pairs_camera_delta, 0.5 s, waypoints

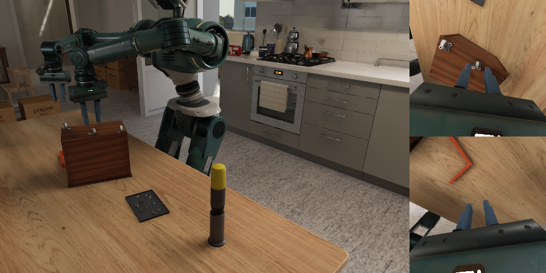R -630 -162 1320, -2 93 38, -100 0 -4, 26. L -380 -56 1033, 0 93 37, -77 24 -59, 30. Base. Camera 577, 1 -93 -38

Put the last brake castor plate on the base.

R: position x=+0 y=+0 z=+0 | L: position x=-5 y=+6 z=+6 rotation rx=+0.1 ry=-2.2 rz=-0.8 grip=-2 | base forward=+0 left=+0 turn_left=+0.0
